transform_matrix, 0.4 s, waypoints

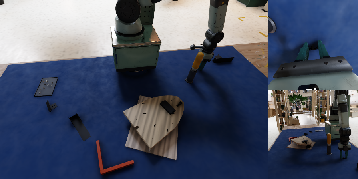R 79 431 20, 0 -1 -100, -98 21 0, 34. Camera 740 -129 633, -65 12 -75, 16 99 2
matrix: -0.208 -0.978 -0.001 0.079 -0.978 0.208 -0.013 0.431 0.013 -0.002 -1.000 0.020; gripper: 0.034

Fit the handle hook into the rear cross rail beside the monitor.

matrix: 0.004 -1.000 0.000 0.142 -0.939 -0.004 -0.344 0.409 0.344 0.001 -0.939 0.042; gripper: 0.000
